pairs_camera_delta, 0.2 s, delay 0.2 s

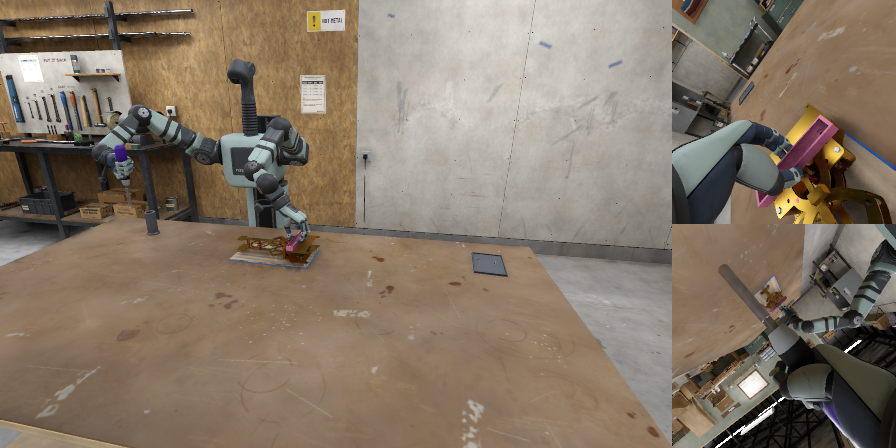R -728 -170 1215, 21 44 -87, 97 0 24, 0, tips 29 53 87, 17 30 59, 4 30 58, -8 27 54. L -131 49 1210, 0 94 34, -97 -8 22, 17, tips 13 -25 104, 20 -55 105, 5 -55 105, -8 -36 47. Base. Camera 526, 0 -94 -34

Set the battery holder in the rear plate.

R: position x=+0 y=+0 z=+0 rotation rx=+0.3 ry=+0.0 rz=+0.1 thumb thumb_x=-1 thumb_y=+2 thumb_z=-1 index index_x=+1 index_y=+8 index_z=-12 middle middle_x=+0 middle_y=+7 middle_z=-11 ring ring_x=-1 ring_y=+10 ring_z=-7 | L: position x=+0 y=+1 z=-1 rotation rx=-0.1 ry=+0.0 rz=+0.0 grip=+6 thumb thumb_x=+0 thumb_y=+4 thumb_z=+0 index index_x=+0 index_y=-4 index_z=+0 middle middle_x=+0 middle_y=-4 middle_z=+0 ring ring_x=+0 ring_y=+1 ring_z=+1 | base forward=+0 left=+0 turn_left=+0.0
